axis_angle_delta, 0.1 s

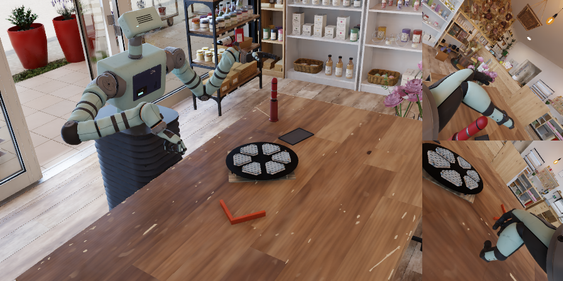R 503 -259 148, 0 0 -100, 98 18 0, 18, tips 14 18 91, 14 60 92, 5 36 62. L 491 467 321, 94 -34 -1, -34 -94 6, 81, tips 13 11 103, 18 -89 104, 4 -90 105. Base. Camera 1546 -1310 1007, -55 68 -48, 80 60 -7

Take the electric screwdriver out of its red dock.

right position: 0.0 0.0 0.0; gripper: 1.8; thumb: 0.0 0.0 0.0; middle: 0.0 0.0 0.0
left position: 0.0 0.0 -0.2; thumb: 0.0 0.0 0.0; index: -0.1 0.1 0.0; middle: 0.0 0.0 -0.1
base: 0.0 0.0 0.0
